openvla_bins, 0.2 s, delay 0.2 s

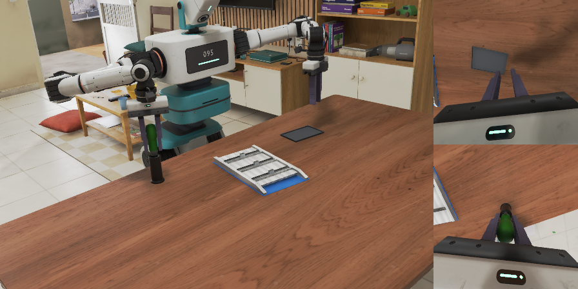R -211 9 1565, 7 92 38, -98 13 -13, 35. L 394 -177 1887, 7 92 38, 61 -34 71, 30. Base. Camera 722, -7 -92 -39

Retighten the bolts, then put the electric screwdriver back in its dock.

128 129 128 128 128 128 0 128 128 128 128 128 128 59 128 128 128
